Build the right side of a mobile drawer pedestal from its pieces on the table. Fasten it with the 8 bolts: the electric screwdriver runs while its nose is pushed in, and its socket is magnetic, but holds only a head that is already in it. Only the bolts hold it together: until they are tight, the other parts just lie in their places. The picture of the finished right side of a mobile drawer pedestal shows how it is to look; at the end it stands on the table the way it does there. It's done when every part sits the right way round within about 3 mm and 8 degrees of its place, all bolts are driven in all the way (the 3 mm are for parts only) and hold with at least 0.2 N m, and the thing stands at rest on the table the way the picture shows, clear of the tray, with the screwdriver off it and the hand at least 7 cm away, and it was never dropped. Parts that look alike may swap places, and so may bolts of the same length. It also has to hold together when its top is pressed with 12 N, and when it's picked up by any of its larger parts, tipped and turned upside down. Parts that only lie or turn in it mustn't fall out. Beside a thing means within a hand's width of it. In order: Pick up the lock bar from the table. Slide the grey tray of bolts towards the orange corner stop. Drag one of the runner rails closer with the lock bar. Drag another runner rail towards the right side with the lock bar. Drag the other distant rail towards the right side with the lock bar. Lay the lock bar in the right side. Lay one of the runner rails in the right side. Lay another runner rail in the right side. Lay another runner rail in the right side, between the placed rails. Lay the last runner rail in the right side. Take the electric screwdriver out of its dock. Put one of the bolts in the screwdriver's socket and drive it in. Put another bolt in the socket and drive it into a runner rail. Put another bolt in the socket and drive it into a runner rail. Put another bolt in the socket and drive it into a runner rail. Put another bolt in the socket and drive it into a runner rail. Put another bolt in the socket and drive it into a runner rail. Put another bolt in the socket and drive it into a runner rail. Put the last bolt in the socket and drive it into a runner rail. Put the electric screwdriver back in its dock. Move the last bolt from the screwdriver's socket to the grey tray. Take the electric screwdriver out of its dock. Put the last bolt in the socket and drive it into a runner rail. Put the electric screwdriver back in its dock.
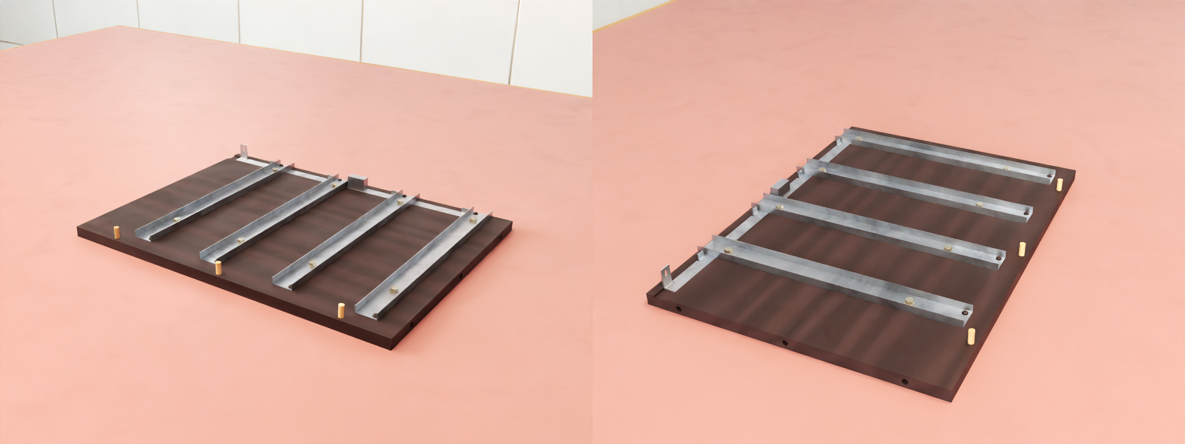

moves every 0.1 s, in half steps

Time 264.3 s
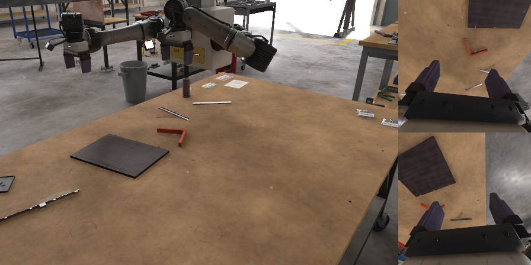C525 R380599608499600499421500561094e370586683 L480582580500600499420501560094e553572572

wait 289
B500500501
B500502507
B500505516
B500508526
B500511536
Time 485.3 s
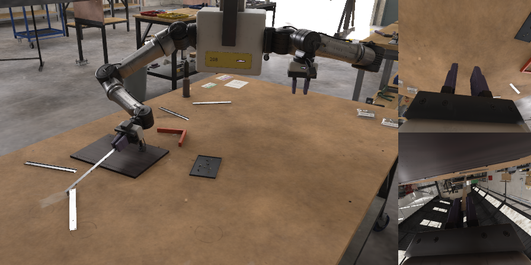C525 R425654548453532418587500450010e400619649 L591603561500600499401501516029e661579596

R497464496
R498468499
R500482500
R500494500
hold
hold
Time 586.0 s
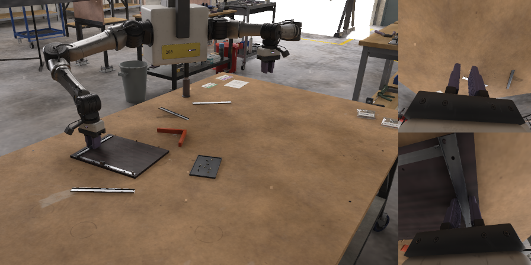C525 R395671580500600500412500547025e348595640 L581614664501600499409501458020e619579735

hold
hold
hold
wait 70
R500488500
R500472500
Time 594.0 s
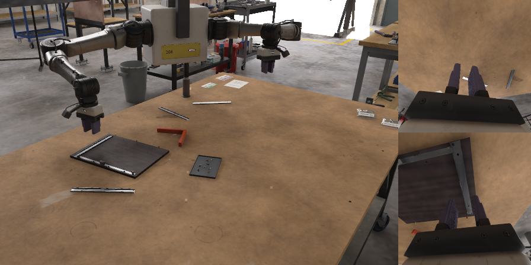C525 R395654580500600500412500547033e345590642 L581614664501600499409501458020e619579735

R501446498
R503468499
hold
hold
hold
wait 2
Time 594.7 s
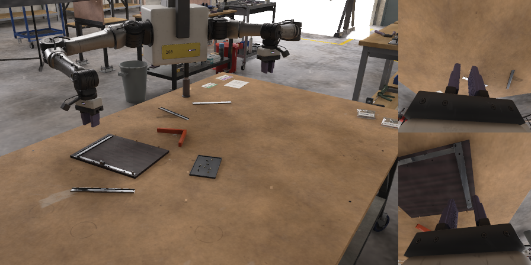C525 R395646580500600500412500547033e345588642 L581614664501600499409501458020e619579735

B503502502
B510506509
B521511518
B532516527
B541521534
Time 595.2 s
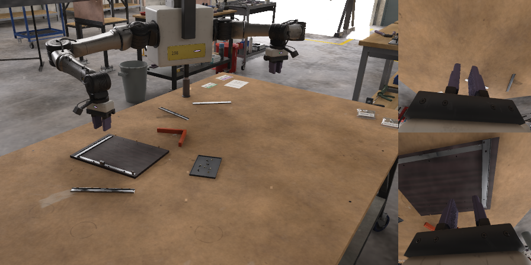C525 R412646569500600500409500542033e355588632 L593614664501600499412501453020e626579737

B549524541
B556525545
B561525549
B564524550
B565522550
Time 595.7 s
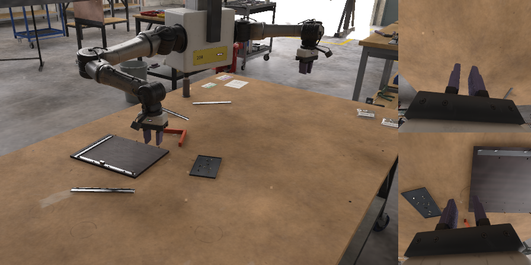C525 R467646540500600500403500526033e398588594 L628614664502600499421501438020e648579742

B562518548
B558515545
B551511540
B543508533
B533505525
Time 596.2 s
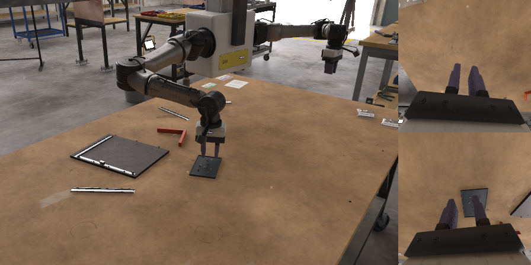C525 R513646520500600500401500511033e440588562 L656614666502600499431501428020e664579746

B522503516
B510501507
hold
hold
hold
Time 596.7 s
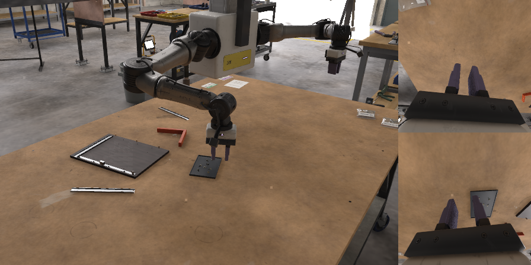C525 R519646518500600500400500510033e449588556 L658614667501600499432501426020e667579747

hold
hold
hold
hold
hold
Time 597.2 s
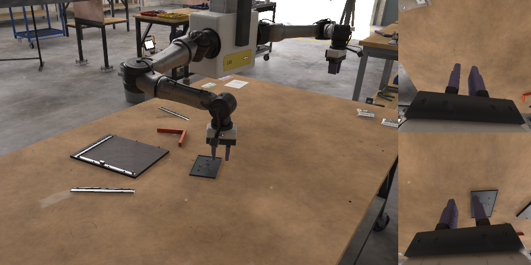C525 R519646518500600500400500509033e449588556 L658614666502600499432501426020e667579747

hold
hold
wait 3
R500500500500500500512
R492500498500504500500
R481500498500510500500
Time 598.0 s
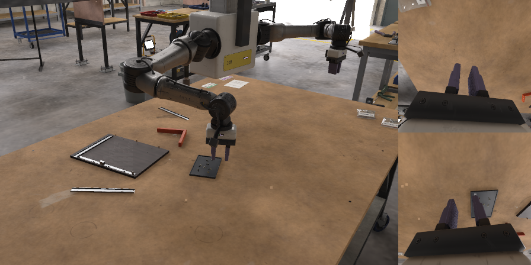C525 R518646517500600500401500511035e448588556 L659614666502600499432501426020e667579747

R461500494500520500500
R439498493500530500500
R419500488500540500500
R408504484500546500500
R401504483500550500500
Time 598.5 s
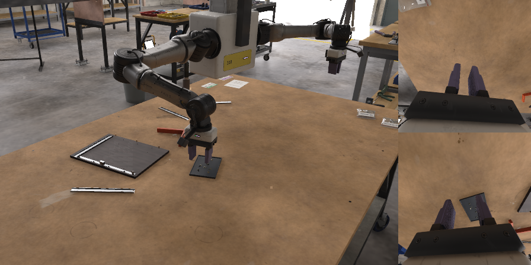C525 R500647514500600500409500542045e439581562 L659614666502600499432501426020e667579747

R400500487500550500500
R401498488500550500500
R401500485499552502500
R403500484499550502500
R403500484500550500500
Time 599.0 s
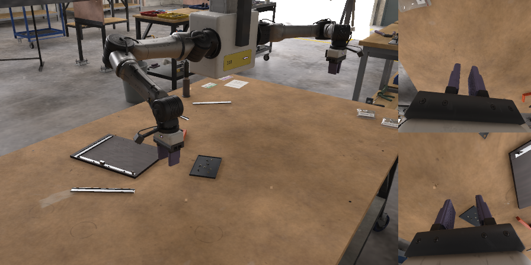C525 R474646511500600500437500578045e430572571 L659614666502600499432501426020e667579747

R402502486500550500500
R402502486500550500500
R404502487499550502500e483488521
R402502486499550502500
R410502488500546500500
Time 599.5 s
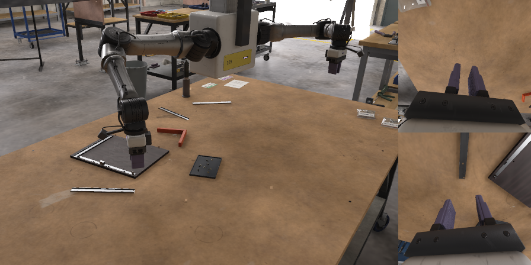C525 R449647508500600500478500598045e425567577 L659614666502600499432501426020e667578747

R418502489500540500500
R437500492499532502500
R456500494499522502500
R477502498500512500500
hold
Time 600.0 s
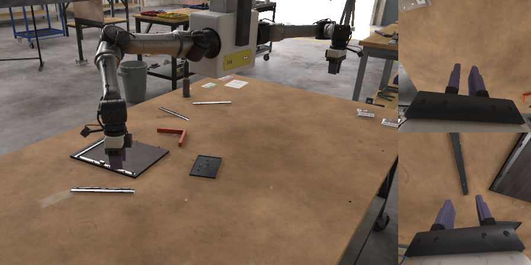C525 R436647506500600500499500600045e424566578 L659614666502600499432501426020e667578747

hold
hold
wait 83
R496504500500500500492
R488514501
R477530502
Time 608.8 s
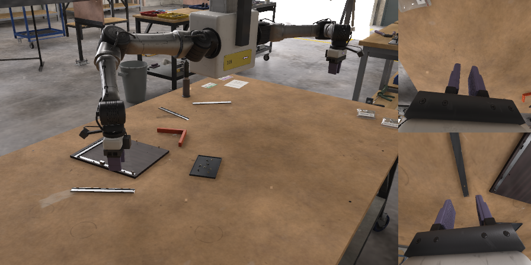C525 R435648506500600500500500600045e424566578 L659614666502600499432501426020e667578747

R462548501
R451560501500502500500
R446566501
R452562499
R468550498497500501500
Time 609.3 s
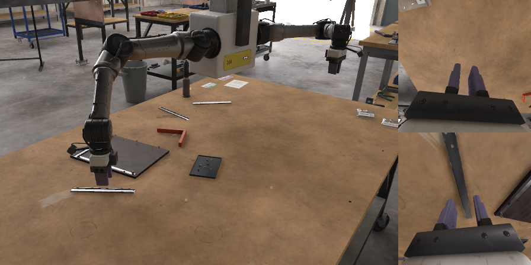C525 R423665506500600500501500600037e427572574 L659614666502600499432501426020e667578747

R483538498
R494532499
R496528500
R498526499
R498520499
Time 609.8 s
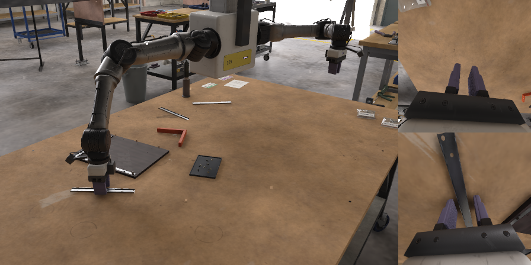C525 R421673506500600500501500600037e430577571 L659614666502600499432501426020e667578747

R500510500
hold
hold
hold
R500502500500500500500
R500502500500500500473
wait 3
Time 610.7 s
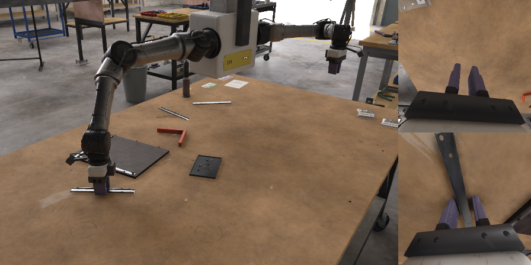C525 R421673506500600500501500600027e430577570 L659614666502600499432501426020e667578747

hold
hold
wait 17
R501496498
R499482497
R499462497
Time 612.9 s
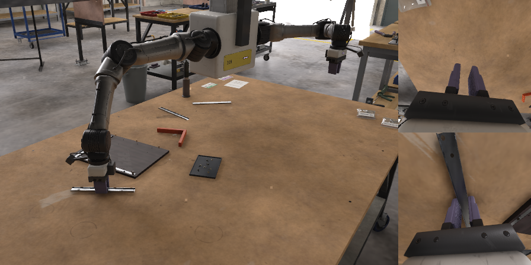C525 R421672506500600500501500600018e430577571 L659614666502600499432501426020e667578747

R499434497
R500416500
R502408501
R504416502e477470533
R502436501
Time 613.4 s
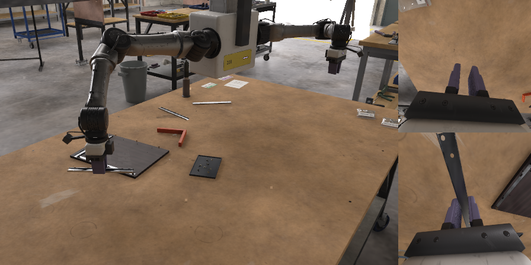C525 R422652506500600499501501600018e424567578 L659614666502600499432501426020e667579747

R500460500
R500482500
hold
hold
hold
hold
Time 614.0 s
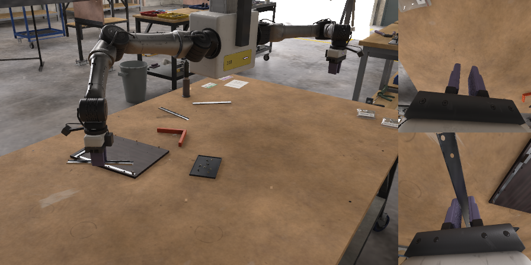C525 R422646506500600500501500600018e423566580 L659614666502600499432501426020e667579747

B498500497
B492499485
B483498468
B473497451
B466495439
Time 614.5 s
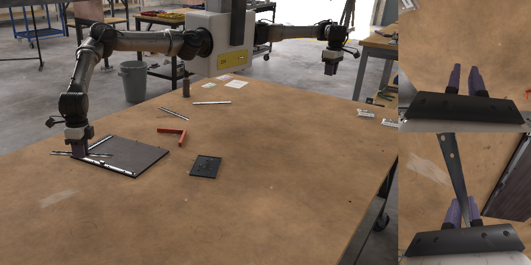C525 R398646523500600500511500599018e410566593 L650614658501600499425501434020e667579739

B463493433
B464492432
B468491438
B474491448
B481493463
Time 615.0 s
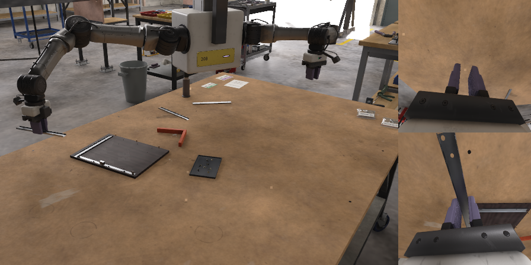C525 R349646565500600499532501595018e376566632 L625614642501600499412501452020e660579717

R504500497 B491496481
hold
hold
hold
hold
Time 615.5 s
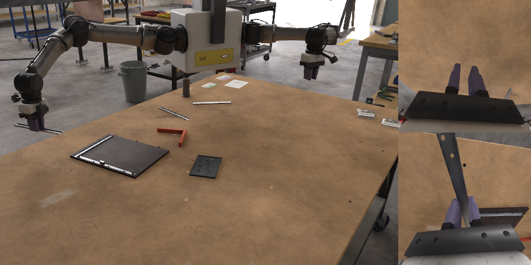C525 R347646568500600500534500594018e372566638 L624614640501600499412501453020e658579713

hold
hold
hold
hold
hold
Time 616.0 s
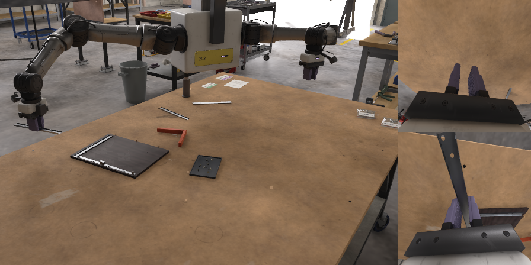C525 R346646568500600500534500594018e372566638 L623614640501600499412501453020e658579713

hold
hold
hold
R502500501
R513502500500494500500
R529502496500488500500
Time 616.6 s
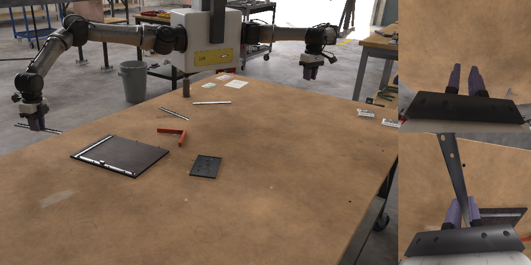C525 R347646568500600500533500594018e372566638 L623614640501600499412501453020e658579713

R553508492500478500500
R570512489500470500500
R583516489500464500500
R585516490500464500500
R587516491501462498500
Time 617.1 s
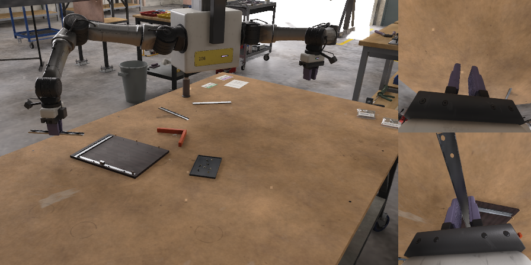C525 R367650566499600499504501600018e372565638 L623614640501600499412501453020e658579713

R589514490501462498500
R590512488500462500500
R590512488500464500500
R588514487500464500500
R586514488500464500500
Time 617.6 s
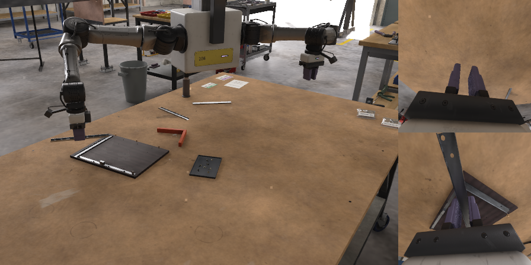C525 R390653563499600499470500595018e374568633 L623614640501600499412501453020e658579713

R583514489501462498500
R582514491501462498500
R586514488500464500500
R588514487500464500500
R588514487500462500500
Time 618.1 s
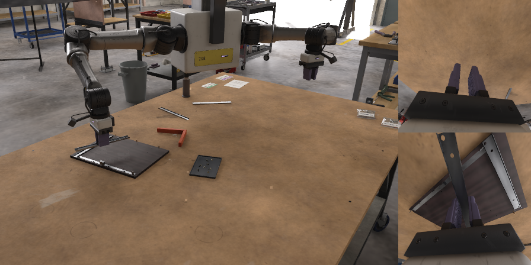C525 R412657559500600500440500580018e377574625 L623614640501600499412501453020e658579713

R588514487500462500500
R588512487500464500500
R590512488500464500500
R587512491500464500500
R579512492500466500500
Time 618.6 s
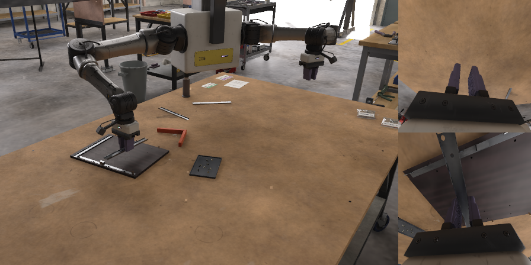C525 R433660557499600499419500559018e383585614 L623614640501600499412501453020e658579713

R561510494501474498500
R543508494501482498500
R521504497498490499500
hold
R500500500
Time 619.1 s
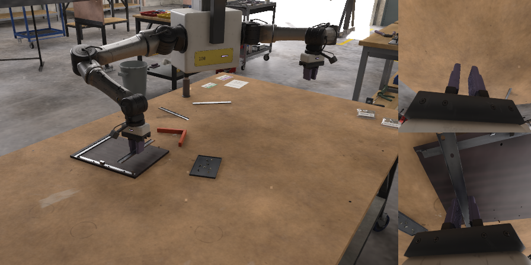C525 R443662555500600499411501547018e387590609 L623614640501600499412501453020e658579713

hold
hold
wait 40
R500502500
R499512502502500501500
R499526502
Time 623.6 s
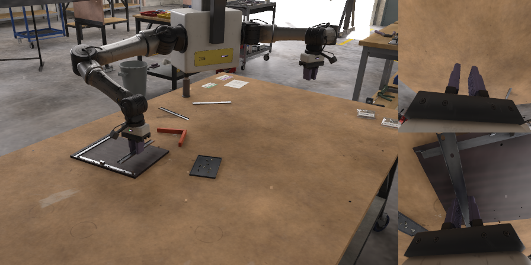C525 R443663555500600499412500547018e387590609 L623614640501600499412501453020e658579713

R500532504
R498532504
R498520504500500500500
hold
R500500500
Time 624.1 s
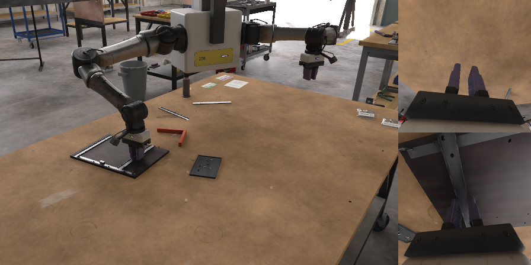C525 R443669556500600500412500547018e388592608 L623614640501600499412501453020e658579713

hold
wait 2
R500502500
R501506498
R501508498
R501508498
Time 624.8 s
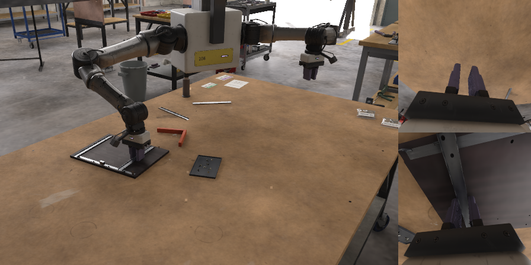C525 R443670556500600500412500547018e388593608 L623614640501600499412501453020e658579713

R500506500
R500506500
R500506500
R500506500
R500510500
R500500500
hold
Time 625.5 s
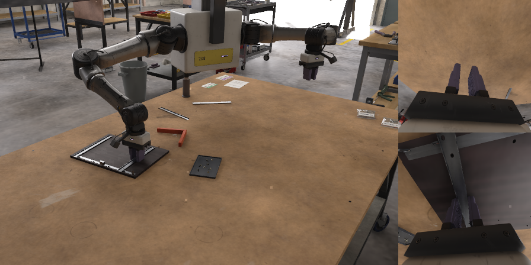C525 R443671556500600500412500547018e389593608 L623614640501600499412501453020e658579713

hold
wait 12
R500500500500500500515
hold
hold
hold
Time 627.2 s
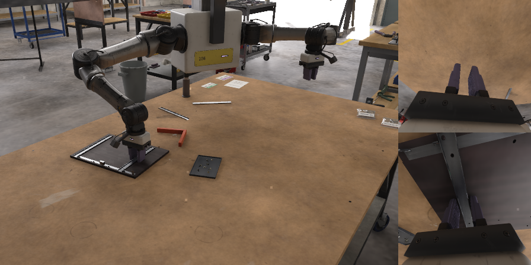C525 R443671556500600500412500547030e389593608 L623614640501600499412501453020e658579713

hold
hold
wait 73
R500496500
R500486500
R500472500
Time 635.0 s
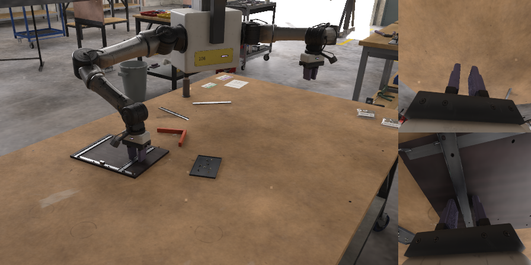C525 R443670556500600500412500547033e388593608 L623614640501600499412501453020e658579713

R499458502
R499446502
R498442499
R498440499
R500438500
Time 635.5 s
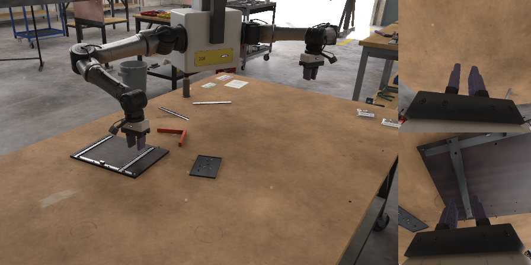C525 R443656556500600500412500547033e386588610 L623614640501600499412501453020e658579713

R502442501
R503456499
R500472500
R500486500
hold
